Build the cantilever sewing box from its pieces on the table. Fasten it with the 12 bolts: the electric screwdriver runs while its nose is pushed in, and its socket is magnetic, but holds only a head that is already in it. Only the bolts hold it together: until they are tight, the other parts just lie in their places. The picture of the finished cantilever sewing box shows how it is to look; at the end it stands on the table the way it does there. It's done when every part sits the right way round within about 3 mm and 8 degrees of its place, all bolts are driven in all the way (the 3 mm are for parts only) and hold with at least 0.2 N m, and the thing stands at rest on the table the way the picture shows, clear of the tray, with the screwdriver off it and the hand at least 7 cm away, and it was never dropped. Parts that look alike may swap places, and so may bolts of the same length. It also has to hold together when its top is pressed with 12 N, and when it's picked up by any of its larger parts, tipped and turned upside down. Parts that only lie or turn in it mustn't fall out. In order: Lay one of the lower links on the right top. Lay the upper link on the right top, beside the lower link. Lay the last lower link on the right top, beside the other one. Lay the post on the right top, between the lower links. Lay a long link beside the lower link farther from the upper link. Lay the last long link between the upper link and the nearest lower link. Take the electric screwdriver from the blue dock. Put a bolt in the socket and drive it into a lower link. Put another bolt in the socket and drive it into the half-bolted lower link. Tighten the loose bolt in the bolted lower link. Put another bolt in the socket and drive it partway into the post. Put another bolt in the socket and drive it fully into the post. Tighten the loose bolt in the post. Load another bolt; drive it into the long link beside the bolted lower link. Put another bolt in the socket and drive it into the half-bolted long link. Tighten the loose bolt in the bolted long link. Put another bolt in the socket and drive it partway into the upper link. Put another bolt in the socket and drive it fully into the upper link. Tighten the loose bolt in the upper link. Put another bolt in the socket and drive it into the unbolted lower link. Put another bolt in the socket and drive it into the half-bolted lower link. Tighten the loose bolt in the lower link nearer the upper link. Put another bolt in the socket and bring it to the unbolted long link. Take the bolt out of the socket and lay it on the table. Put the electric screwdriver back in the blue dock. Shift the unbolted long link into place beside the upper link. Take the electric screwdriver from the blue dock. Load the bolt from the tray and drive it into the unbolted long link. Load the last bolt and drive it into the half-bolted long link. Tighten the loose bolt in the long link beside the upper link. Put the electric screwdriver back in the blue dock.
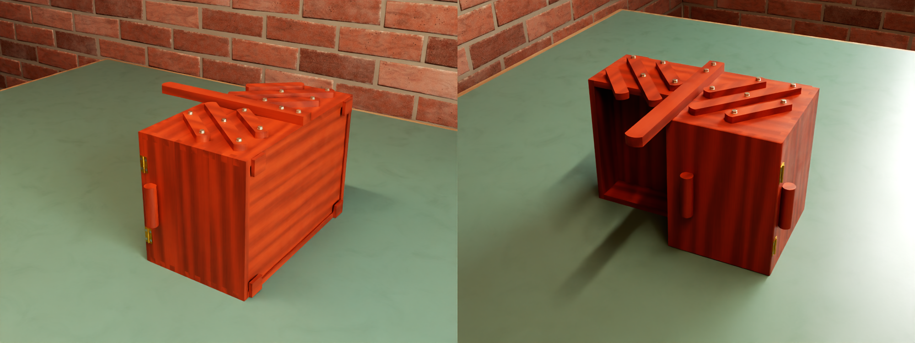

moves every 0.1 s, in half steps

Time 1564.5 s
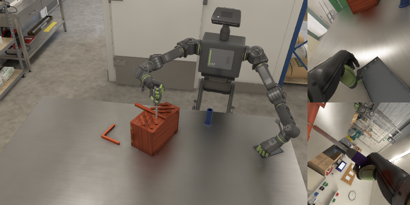C537 R504737574490512401599509491000t535563603i520537569m506536568r491533563l478538555e503747691 L662828571498599511597500523000t518464607i519442608m506456574r490460566l479461559e689773642

hold
hold
hold
Rm499508491
hold
hold
Ri501508489m500508491
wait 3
Rr500510488
hold
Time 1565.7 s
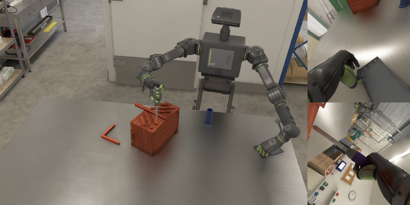C537 R504737574490512401599509491000t535563603i520537569m505536568r491533563l478538555e503747691 L662828571498599511597500523000t518464607i519442608m506456574r490460566l479461559e689773642

hold
hold
Rm501508491
hold
hold
Rr499510489
Rm500508491
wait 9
R501498502
R500500497
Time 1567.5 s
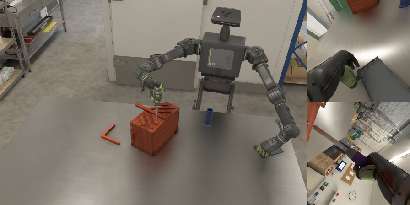C537 R504737574490512401599509491000t535563603i520537569m506536568r491533563l478538555e503747691 L662828571498599511597500523000t518464607i519442608m506456574r490460566l479461559e689773642

R499500493
R499500493i502507489
R501500494m499508491
R502500499
R501498502
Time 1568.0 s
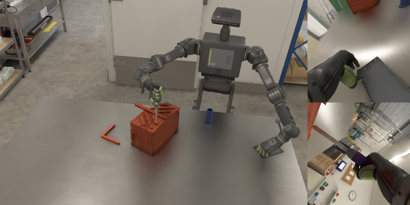C537 R503738571490512401599509491000t535563603i520537569m505536568r491532563l478538555e506747689 L662828571498599511597500523000t518464607i519442608m506456574r490460566l479461559e689773642

R501498502m500508491
R500500503
hold
R501500504
hold
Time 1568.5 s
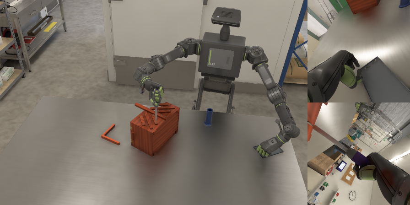C537 R503739571490512401599509491000t535563603i520537569m505536568r491532563l478538555e506747688 L662828571498599511597500523000t518464607i519442608m506456574r490460566l479461559e689773642

R503500503
Ri501508489
R503500503
R501496504
hold
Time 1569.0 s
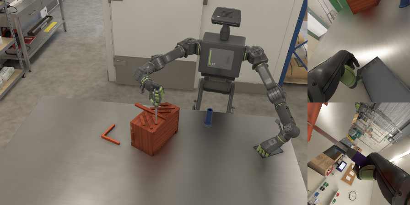C537 R503739571490513401599509491000t535563603i520537569m505536568r491533563l478538555e506747688 L662828571498599511597500523000t518464607i519442608m506456574r490460566l479461559e689773642

R500496503
hold
hold
Rm501508491
hold
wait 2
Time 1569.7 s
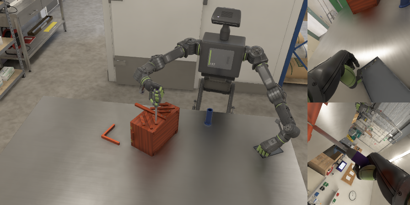C537 R503739571490512401599509491000t535563603i520537569m506536568r491532563l478538555e506747688 L662828571498599511597500523000t518464607i519442608m506456574r490460566l479461559e689773642

hold
hold
Rm500508491
Rr499511490
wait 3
Rr499510489
hold
hold
Rm499508491
hold
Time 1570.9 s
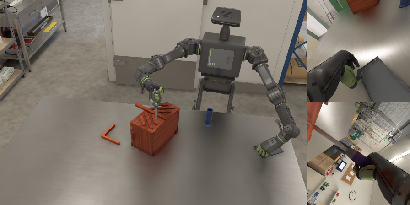C537 R503739571490512401599509491000t535563603i520537569m506536568r491533564l478538555e506747688 L662828571498599511597500523000t518464607i519442608m506456574r490460566l479461559e689773642

hold
Rm500508491
hold
Rr499510488
hold
R503496503
R503494503
R503492503
hold
